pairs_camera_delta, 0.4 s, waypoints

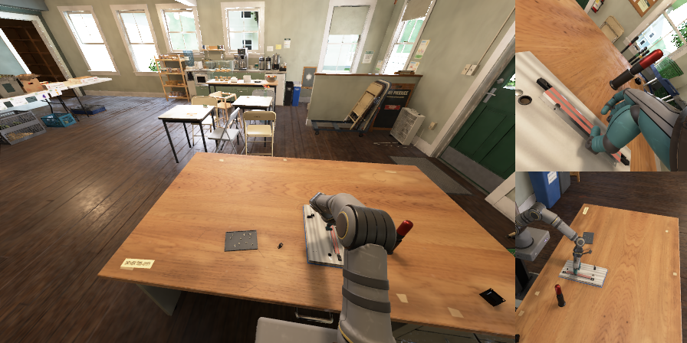R 350 270 776, 1 80 61, 99 8 -13, 15, tips 14 20 90, 14 59 91, 5 36 62. Base. Camera 733, 0 -80 -59

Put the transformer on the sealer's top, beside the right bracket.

position x=+0 y=-6 z=-5 rotation rx=-0.2 ry=+0.0 rz=+0.0 grip=-1 thumb thumb_x=+0 thumb_y=+0 thumb_z=+1 index index_x=+0 index_y=+1 index_z=+2 middle middle_x=+0 middle_y=+0 middle_z=-1
